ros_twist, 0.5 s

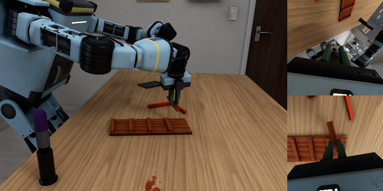R 594 -142 90, -1 21 -98, 92 39 8, 14. L 443 54 215, -50 -61 -61, 0 -70 71, 24. Base. Camera 581 -1079 431, -11 94 -32, 99 12 1

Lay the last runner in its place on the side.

right_twist: {linear: {x: 0.093, y: -0.088, z: -0.084}, angular: {x: -0.37, y: 0.04, z: -0.40}}
right_gripper: {position: 0.000}
left_twist: {linear: {x: 0.000, y: 0.000, z: 0.000}, angular: {x: 0.00, y: 0.00, z: 0.00}}
left_gripper: {position: 0.024}
cmd_vel: {linear: {x: 0.000, y: 0.000}, angular: {z: 0.000}}
